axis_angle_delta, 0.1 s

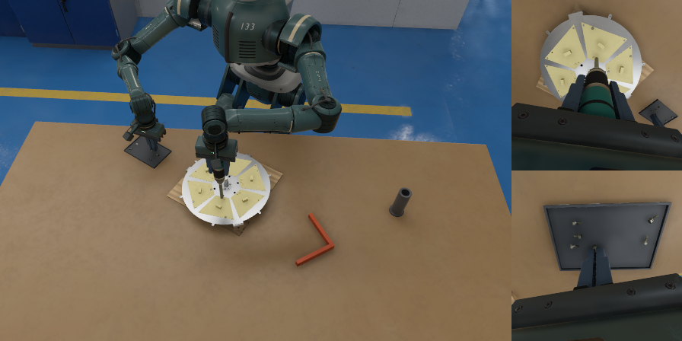R 452 -135 15, 0 0 -100, 21 -98 0, 2. L 504 218 193, 1 -1 -100, 43 -90 1, 36. Base. Camera 1065 728 1173, -50 -34 -80, -56 83 0

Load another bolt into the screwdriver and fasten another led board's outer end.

right position: 0.0 -0.1 -0.2; rotation: -0.88 0.48 0.03 0.2; gripper: 0.0
left position: 0.0 0.1 -0.6; rotation: 0.57 0.82 -0.01 0.5; gripper: 2.2
base: 0.0 0.0 0.0
